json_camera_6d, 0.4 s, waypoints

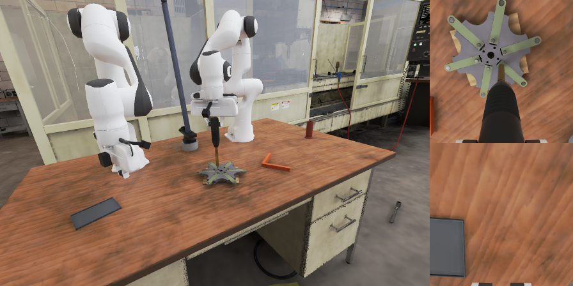R -295 95 657, 7 93 35, 74 19 -65, 13. L 0 -84 879, 6 93 35, -95 -5 32, 35. Camera 473, -6 -93 -35
{"right": {"position": [-0.295, 0.095, 0.657], "rotation": [0.669, -0.303, 0.679, 0.740, 0.188, -0.645], "gripper": 0.013}, "left": {"position": [0.000, -0.084, 0.879], "rotation": [-0.314, 0.352, -0.882, -0.947, -0.055, 0.316], "gripper": 0.035}}

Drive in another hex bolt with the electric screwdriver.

{"right": {"position": [-0.295, 0.095, 0.657], "rotation": [0.669, -0.303, 0.678, 0.740, 0.188, -0.646], "gripper": 0.013}, "left": {"position": [0.000, -0.080, 0.880], "rotation": [-0.311, 0.351, -0.883, -0.949, -0.057, 0.311], "gripper": 0.026}}
